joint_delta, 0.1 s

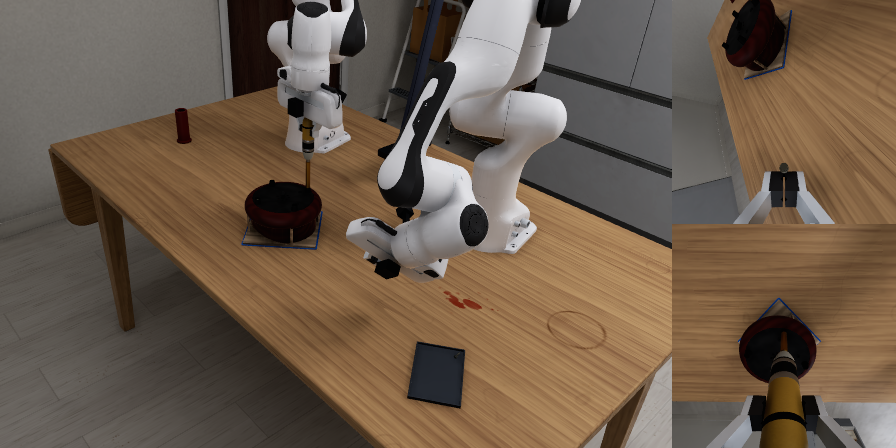R joints 25 -6 27 136 2 49 50, 362 20 261, 3 0 -100, 0 100 0, 29. L joints -33 11 15 143 57 59 -21, 479 373 130, 5 -77 -64, -65 46 -61, 2. Camera 1236 1090 859, -57 -63 -53, -75 66 3

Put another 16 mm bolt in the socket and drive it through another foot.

R500503500507502486500471 L511505509516553565655498
